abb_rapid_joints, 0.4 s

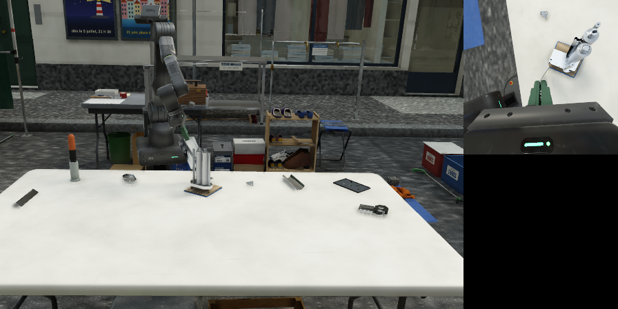R joints -8 23 97 26 62 -76, 451 81 986, -5 39 -92, 94 -29 -17, 2. Torso joints 445. Base. Camera 2321 -213 1518, -92 25 -31, 26 97 2
MoveAbsJ [-7.6,23.3,96.8,26.2,62.1,-76.2], vmax, fine, tool0;
g_MoveTo 1.7;
Set_torso [445.0];
Set_base [0.0,0.0,0.0];

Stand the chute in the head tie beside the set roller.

MoveAbsJ [-18.2,24.8,94.4,16.4,60.2,-73.8], vmax, fine, tool0;
g_MoveTo 0.0;
Set_base [0.0,0.1,0.0];
